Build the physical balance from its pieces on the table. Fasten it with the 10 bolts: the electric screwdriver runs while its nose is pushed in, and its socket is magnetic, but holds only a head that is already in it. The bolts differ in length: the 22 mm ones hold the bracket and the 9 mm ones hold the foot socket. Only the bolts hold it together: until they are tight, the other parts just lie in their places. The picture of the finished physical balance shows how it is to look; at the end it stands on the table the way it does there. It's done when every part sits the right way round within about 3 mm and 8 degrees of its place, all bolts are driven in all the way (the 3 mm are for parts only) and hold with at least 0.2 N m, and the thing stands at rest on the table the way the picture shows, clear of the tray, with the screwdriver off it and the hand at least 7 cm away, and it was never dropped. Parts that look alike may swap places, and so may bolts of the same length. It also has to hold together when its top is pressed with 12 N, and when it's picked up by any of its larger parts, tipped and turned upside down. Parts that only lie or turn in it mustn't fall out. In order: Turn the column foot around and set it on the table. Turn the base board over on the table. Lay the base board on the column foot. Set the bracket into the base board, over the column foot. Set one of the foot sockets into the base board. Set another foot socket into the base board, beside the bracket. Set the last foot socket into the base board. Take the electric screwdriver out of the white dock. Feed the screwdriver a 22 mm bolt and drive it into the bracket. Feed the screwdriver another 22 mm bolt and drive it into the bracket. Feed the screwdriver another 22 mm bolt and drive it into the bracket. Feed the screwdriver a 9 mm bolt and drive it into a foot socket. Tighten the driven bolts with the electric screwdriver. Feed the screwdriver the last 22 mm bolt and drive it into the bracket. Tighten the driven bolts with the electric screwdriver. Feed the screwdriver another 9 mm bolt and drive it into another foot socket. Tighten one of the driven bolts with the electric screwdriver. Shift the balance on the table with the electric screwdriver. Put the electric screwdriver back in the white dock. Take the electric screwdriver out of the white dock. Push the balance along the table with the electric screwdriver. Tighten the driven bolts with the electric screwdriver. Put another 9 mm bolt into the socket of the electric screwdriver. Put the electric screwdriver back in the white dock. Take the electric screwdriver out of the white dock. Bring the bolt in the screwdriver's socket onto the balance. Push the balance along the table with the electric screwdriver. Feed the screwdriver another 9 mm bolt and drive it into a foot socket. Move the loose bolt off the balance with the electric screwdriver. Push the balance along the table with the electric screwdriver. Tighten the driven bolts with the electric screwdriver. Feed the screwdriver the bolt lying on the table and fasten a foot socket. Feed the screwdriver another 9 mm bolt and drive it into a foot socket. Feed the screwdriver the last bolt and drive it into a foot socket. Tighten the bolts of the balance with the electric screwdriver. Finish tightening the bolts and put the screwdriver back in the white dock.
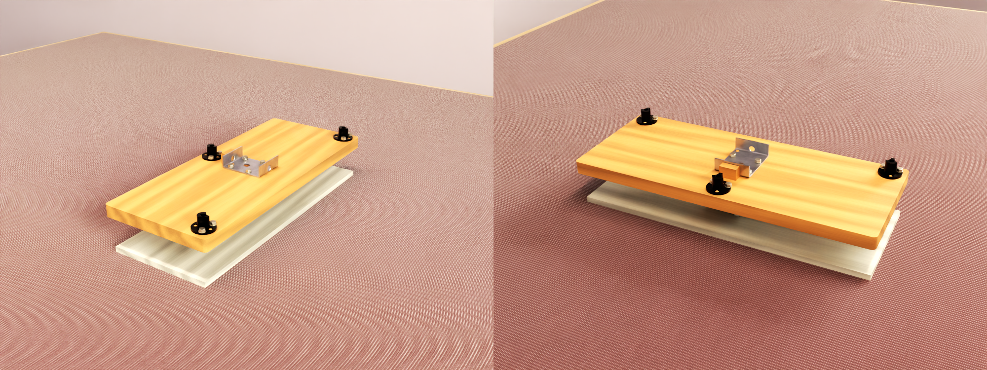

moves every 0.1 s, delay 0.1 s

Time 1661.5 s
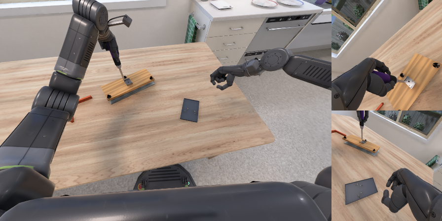C558 R562603348472595485446498584002t517535606i518559607m506543574r490540566l478539560e631545271 L439586381494599492527494404021t523470623i524434625m505434625r490457556l478458551e416577301 E497553

hold
hold
hold
hold
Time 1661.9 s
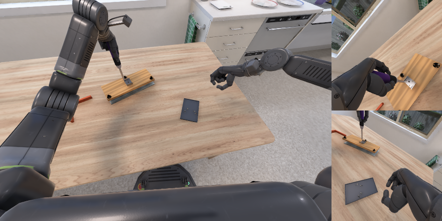C558 R562603348472595485446498584002t517535606i518559607m506543574r490540566l478539560e631545271 L439586381494599492527494404021t523470623i524434625m505434625r490457556l478458551e416577301 E497553

hold
hold
hold
hold
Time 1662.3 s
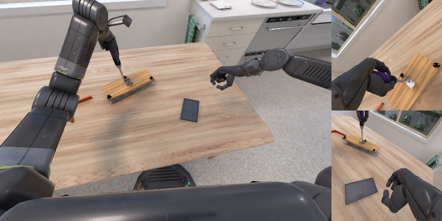C558 R562603348472595485446498584002t517535606i518559607m506543574r490540566l478539560e631545271 L439586381494599492527494404021t523470623i524434625m505434625r490457556l478458551e416577301 E497553

hold
hold
hold
hold
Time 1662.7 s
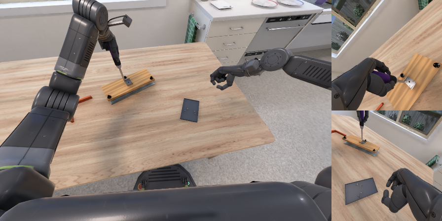C558 R562603348472595485446498584002t517535606i518559607m506543574r490540566l478539560e631545271 L439586381494599492527494404021t523470623i524434625m505434625r490457556l478458551e416577301 E497553

hold
hold
hold
hold
